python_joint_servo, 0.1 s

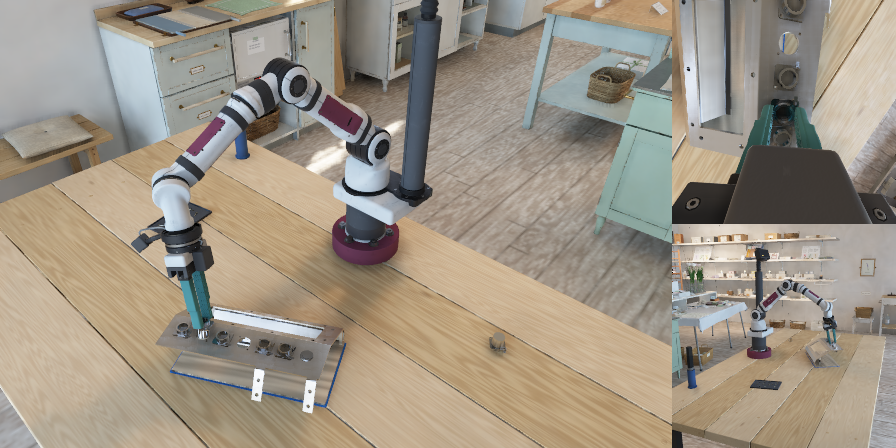R joints 4 42 80 4 64 -153, 506 35 144, 13 29 -95, 86 45 25, 24. Camera 838 678 850, -59 -55 -59, -68 73 0
arm.servo_j([0.072, 0.727, 1.388, 0.065, 1.115, -2.666])
arm.gripper.move(0.024)

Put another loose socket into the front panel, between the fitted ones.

arm.servo_j([0.059, 0.762, 1.319, -0.009, 1.188, -2.630])
arm.gripper.move(0.016)
